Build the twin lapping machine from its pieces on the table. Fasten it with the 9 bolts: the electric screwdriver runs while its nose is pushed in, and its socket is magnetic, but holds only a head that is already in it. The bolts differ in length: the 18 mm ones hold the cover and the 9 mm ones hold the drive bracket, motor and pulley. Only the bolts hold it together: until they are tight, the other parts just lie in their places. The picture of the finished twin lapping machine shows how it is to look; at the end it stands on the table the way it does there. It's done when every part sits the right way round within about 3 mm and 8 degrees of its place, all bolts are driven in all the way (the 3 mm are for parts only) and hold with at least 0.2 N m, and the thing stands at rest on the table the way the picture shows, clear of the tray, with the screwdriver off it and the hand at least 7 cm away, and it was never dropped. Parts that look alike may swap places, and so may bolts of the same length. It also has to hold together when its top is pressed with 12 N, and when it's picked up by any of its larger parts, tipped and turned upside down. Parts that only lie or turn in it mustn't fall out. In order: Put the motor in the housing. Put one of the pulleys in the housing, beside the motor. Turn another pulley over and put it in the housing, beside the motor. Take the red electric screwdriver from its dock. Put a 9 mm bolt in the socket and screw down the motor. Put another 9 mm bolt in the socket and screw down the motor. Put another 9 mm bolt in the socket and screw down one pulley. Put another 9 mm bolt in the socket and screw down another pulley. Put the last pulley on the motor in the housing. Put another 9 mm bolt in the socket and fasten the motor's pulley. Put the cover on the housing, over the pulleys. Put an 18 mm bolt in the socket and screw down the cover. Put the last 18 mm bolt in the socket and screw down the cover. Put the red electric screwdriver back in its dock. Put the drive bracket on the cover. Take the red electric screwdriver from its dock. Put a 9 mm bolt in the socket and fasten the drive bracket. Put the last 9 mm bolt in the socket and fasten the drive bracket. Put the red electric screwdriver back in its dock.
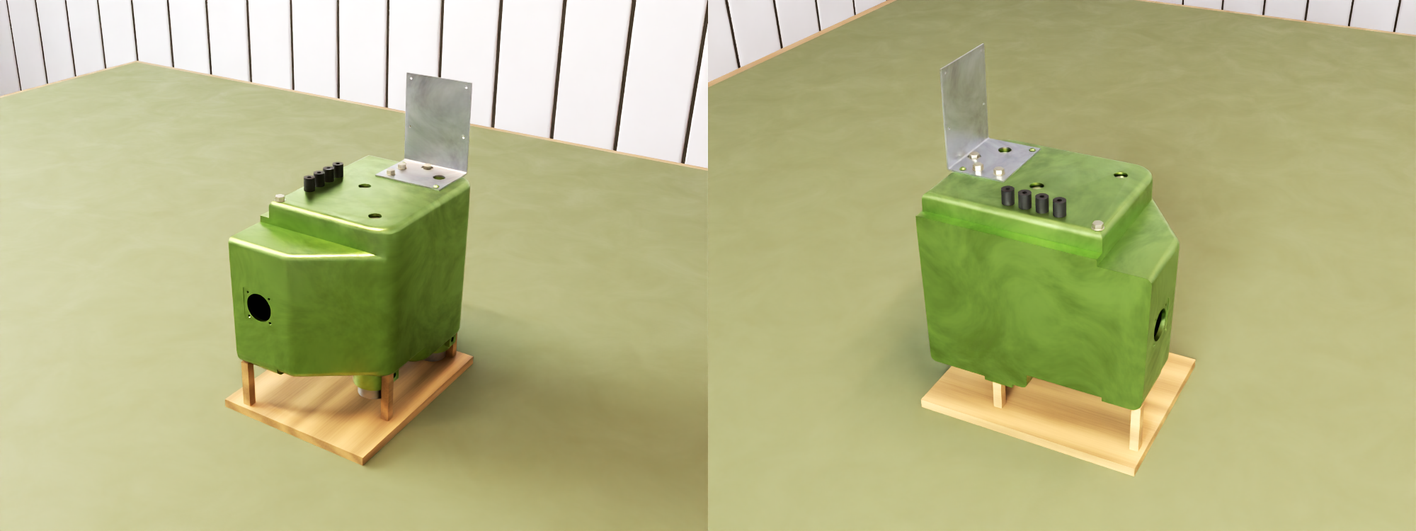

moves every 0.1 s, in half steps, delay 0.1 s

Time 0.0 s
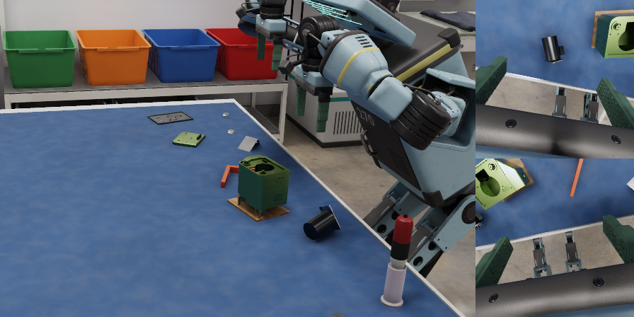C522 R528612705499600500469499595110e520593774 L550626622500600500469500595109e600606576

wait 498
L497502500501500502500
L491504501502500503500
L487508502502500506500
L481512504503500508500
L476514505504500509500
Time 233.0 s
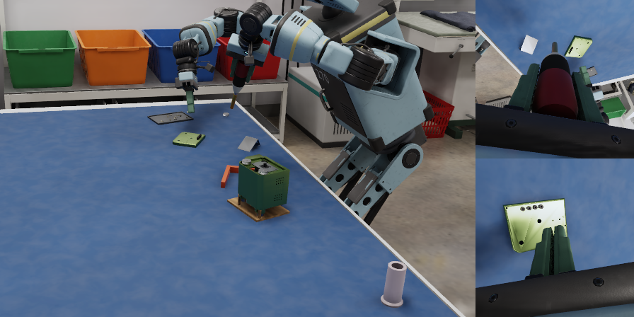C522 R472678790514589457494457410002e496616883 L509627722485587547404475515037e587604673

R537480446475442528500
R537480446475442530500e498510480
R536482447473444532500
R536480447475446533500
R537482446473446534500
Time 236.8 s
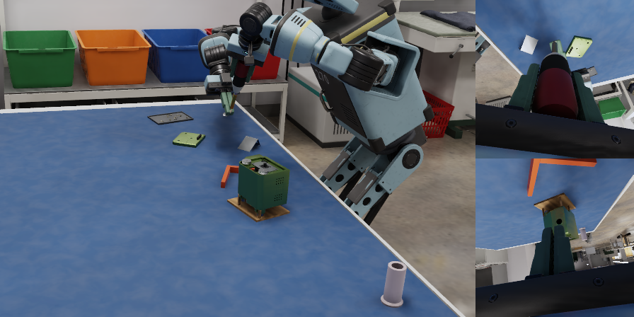C522 R503661740523565428595500531002e496628857 L509627722485587547404475515037e587604673

R502492496
R502492496
R500494497
R499494498
R500494497
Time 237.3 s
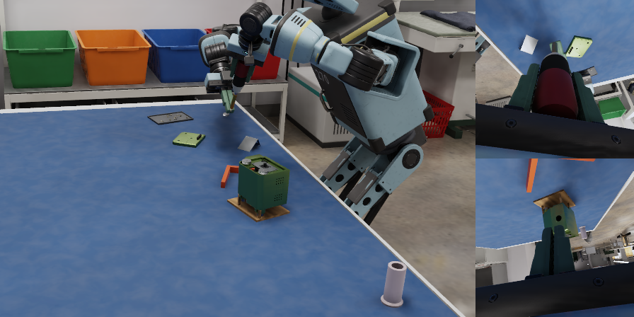C522 R503659739523565428595500531002e496627855 L509627722485587547404475515037e587604673

R502492496
R504490495
R501488494
R503486493
R503486493
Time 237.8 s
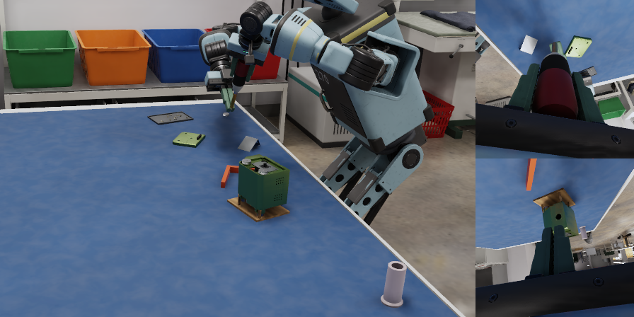C522 R503657738523566428595500531002e497626854 L509626721484587546404475514037e587604673

R502486496
R502488496
R500494497
R500500500
R500502503
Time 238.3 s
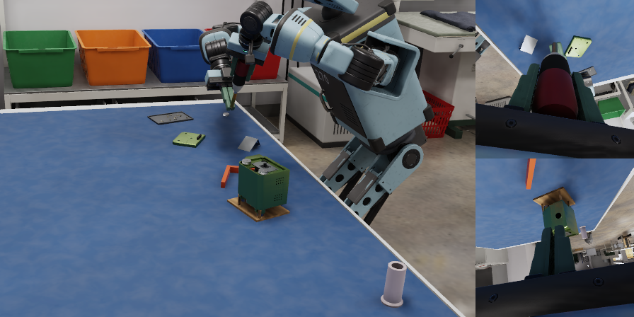C522 R503656738523566428595500531002e497625854 L509626721484587546404475514037e587604673

R501500502
hold
hold
R500498500
hold
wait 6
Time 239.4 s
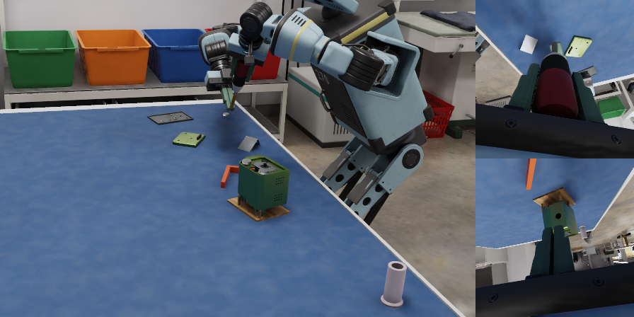C522 R503657738523565428595500531001e497626855 L509627722484587547404475514037e587604673

hold
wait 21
R502500499497500500514
R502500499497500500513
R502498499500500500500
R500500500
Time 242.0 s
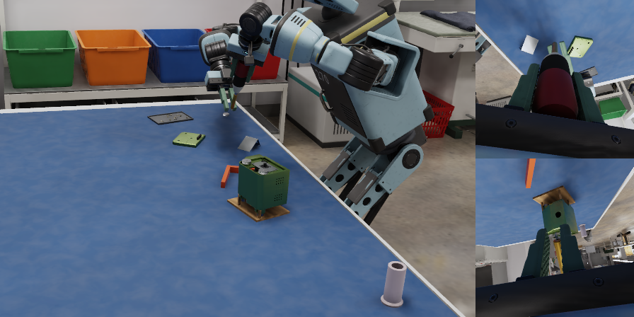C522 R503657738523564427595500531014e497626855 L509627722485587547404476515037e586604673

R498500504 L500494497
R497496510 L503488493
R494490516503500500500 L507484483497500500500
R491488529 L514484468494500499500e513486498
R482492543505498504500 L520486449488500497500
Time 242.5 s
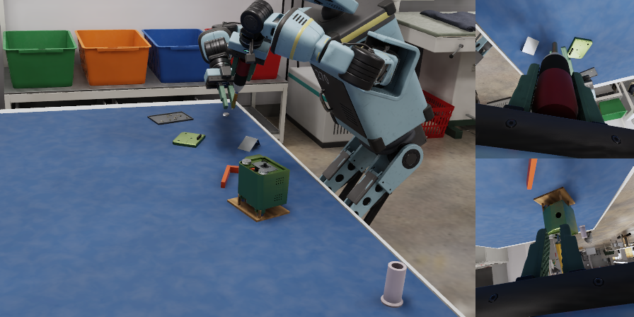C522 R502655740523565428595500531014e496625856 L510625719485588545404476515037e587604673

R472500557509498506500 L526490427481500494500
R464512570513498508500 L531498413477500492500
R458530582517496510500 L535506405474500492500
R453538588520494510500 L539508400471500491500e527492493
R449538591520494510500 L541504399470500489500
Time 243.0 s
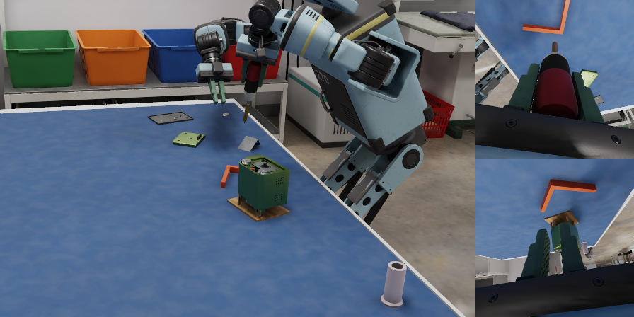C522 R493659759520575437594503533014e495623869 L518625697491596526403486519037e593601672

R449536591521494512500 L539506403471500491500
R448536589523494511500e503488542 L534512414474500492500
R447534587523494511500 L529516430480500492500
R448538589523494511500 L520520449485500496500
R447538590521494509500 L512522469490500497500
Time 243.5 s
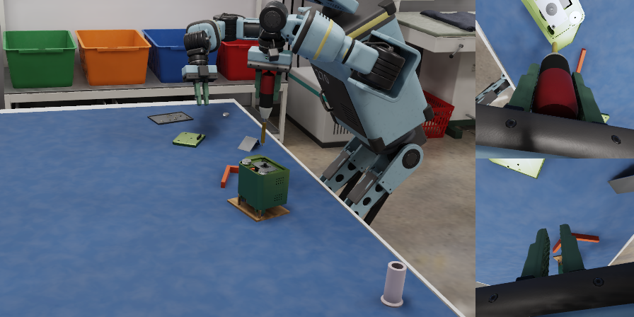C522 R479669784515588454592505540014e496621882 L527629674498600503402498521037e599601670

R448536592521494509500 L503516488
R446536593520494510500 L499508498
R448536592521492509500e505494528
R451538589523492511496 Le503494500
R450538588523494511500 L500498500
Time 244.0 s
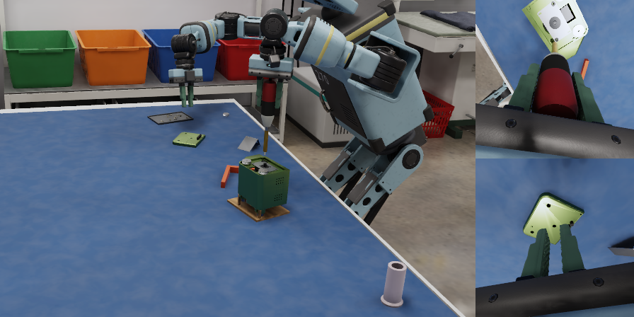C522 R464679810509596474588505547014e498621891 L528632671499600501402499521037e600604669

R448538589521494509500
R452544591522494506500 L500502500499500498500
R454536587520494508500 L500496500
R457538580520494508500
R465538565516494506500
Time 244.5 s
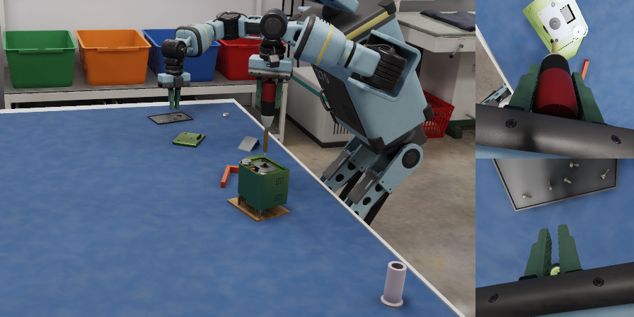C522 R451690834502600494585501553010e499622896 L528632671500600500402500521037e601602669

R476538542511496505500
R486532525
R494522509
R498514504501500502500
hold
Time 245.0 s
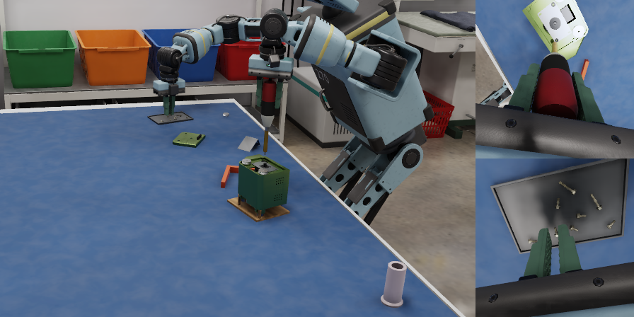C522 R446698843500600501584500555010e500625896 L528632671500600500402500521037e601602669

hold
hold
hold
hold
hold
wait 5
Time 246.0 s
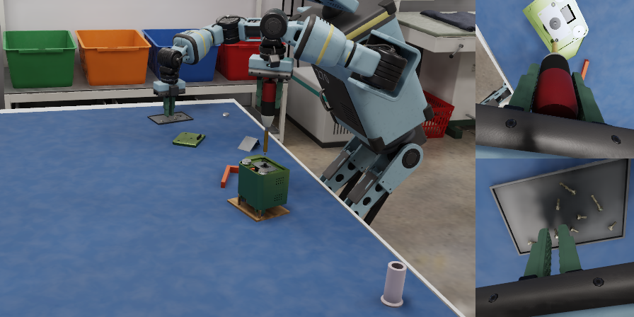C522 R446699843499600501584500555010e500625896 L528632671500600500402500521037e601602669

hold
hold
hold
hold
hold
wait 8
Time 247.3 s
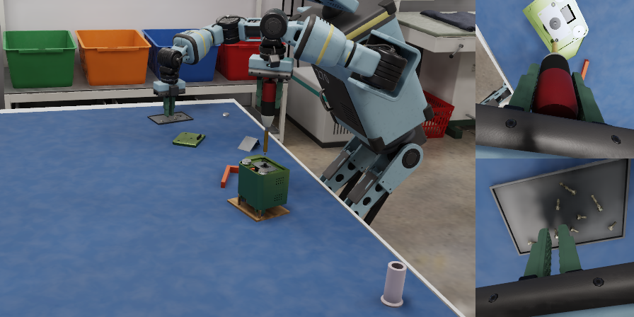C522 R446699843499600501584500555010e500625896 L528632671500600500402500521037e601602669

hold
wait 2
L498502501
L497508500
L497508500
L499508498
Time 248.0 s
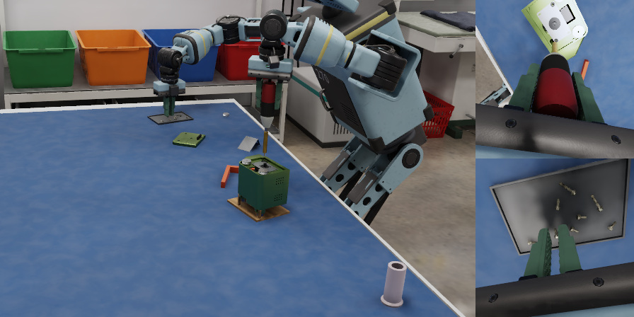C522 R446699843499600501584500555010e500625896 L528633671499600500402499521037e601603669

L497506500
L497504500
L497502500
L498502501
L498502501
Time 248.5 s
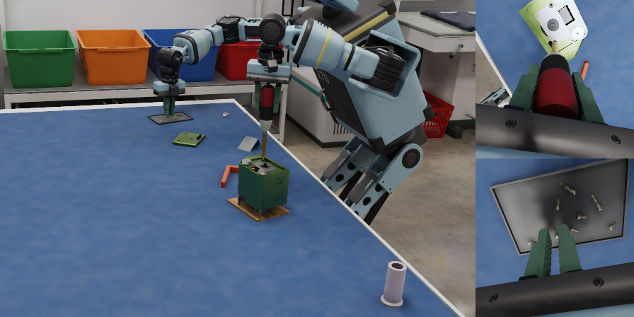C522 R446699843499600501584500555010e500625896 L527635670500600500402500521037e600604669

L500500500
hold
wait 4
L500498500
L500502500
L500508500
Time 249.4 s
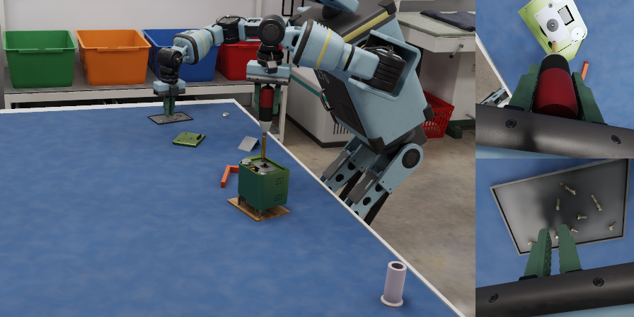C522 R446699843499600501584500555010e500625896 L527636670499600500402499521037e600604669

L500510500
L500510500
L500512500
hold
L500510500
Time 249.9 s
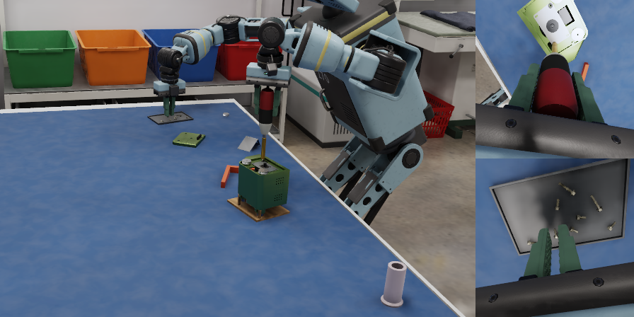C522 R446699843499600501584500555010e500625896 L527638670499600500402500521037e601604669

hold
hold
L500510500
hold
L502510499
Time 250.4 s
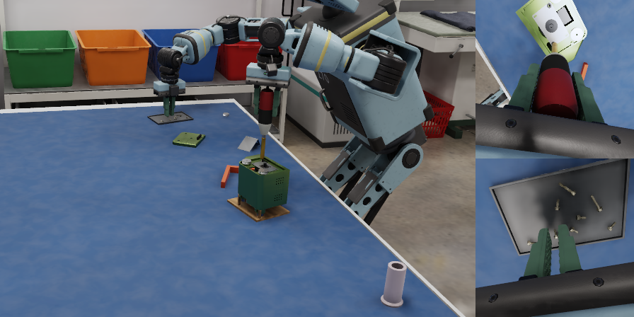C522 R446699843499600501584500555010e500625896 L526638671499600500402499521037e601605669

hold
hold
hold
L500506500
L500508500
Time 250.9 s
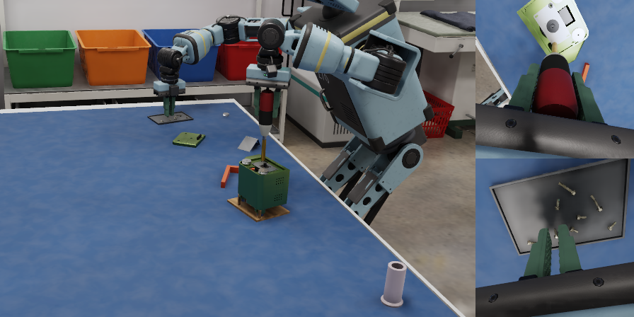C522 R446699843499600501584500555010e500625896 L527639670500600500402500521037e601605669

L500510500
hold
L499508498
L499510498
hold
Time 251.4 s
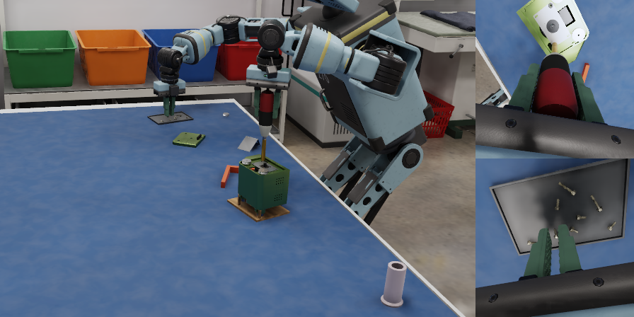C522 R446699843499600501584500555010e500625896 L527639670500600500402500521037e601605669

hold
hold
hold
hold
Le495528496
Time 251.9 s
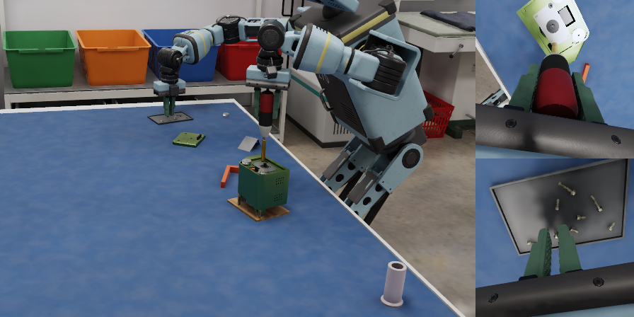C522 R446699843499600501584500555010e500625896 L527639670500600500402500521037e601605669

L500510500
hold
hold
hold
L499510498
